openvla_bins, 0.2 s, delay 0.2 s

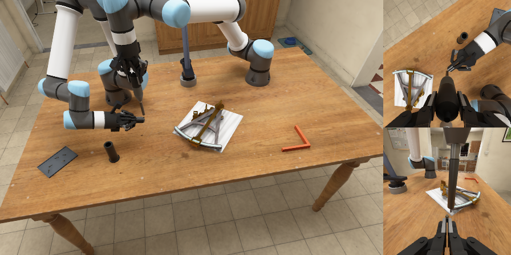R -238 -34 1071, 90 -2 44, 35 65 -68, 2. L -219 -193 910, 3 69 72, -93 -25 28, 37. Camera 1625, -3 -69 -72

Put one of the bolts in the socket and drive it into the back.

128 128 128 128 128 128 0 128 128 128 128 128 128 80
